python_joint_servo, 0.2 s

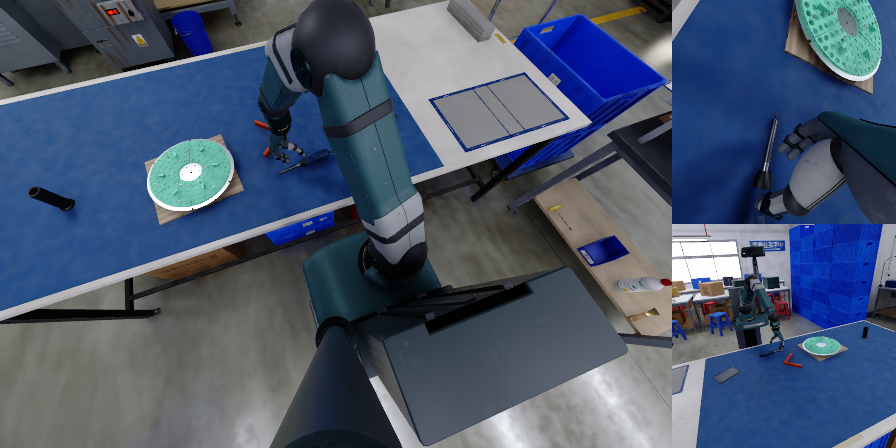R joints -18 32 107 32 -50, 523 129 66, -10 -52 -85, 39 77 -51, 58, tips 15 10 125, 21 83 126, 4 83 125. Torso joints 556. Base. Camera -7 155 721, 34 -12 -93, -33 -95 0
arm.servo_j([-0.306, 0.564, 1.859, 0.554, -0.874])
arm.gripper.move(0.058)
arm.move_thumb(0.015, 0.010, 0.125)
arm.move_index(0.021, 0.083, 0.126)
arm.move_middle(0.004, 0.083, 0.125)
torso.move(0.556)
base.move(0.000, 0.000, 0.000)

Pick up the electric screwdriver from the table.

arm.servo_j([-0.250, 0.489, 2.003, 0.322, -0.554])
